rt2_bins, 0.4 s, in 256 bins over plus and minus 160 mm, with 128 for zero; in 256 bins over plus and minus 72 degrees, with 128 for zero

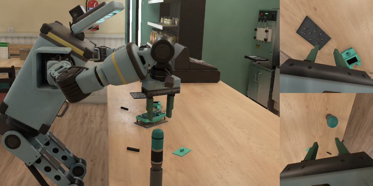R 446 -643 258, 0 6 -100, -94 -33 -2, 56. L 516 461 118, 1 2 -100, 61 -79 -1, 50. Base. Camera 293 -1575 578, 9 96 -26, 100 -9 2

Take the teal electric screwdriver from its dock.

0 122 86 129 124 128 144 124 128 128 128 128 128 128 139 128 128 128
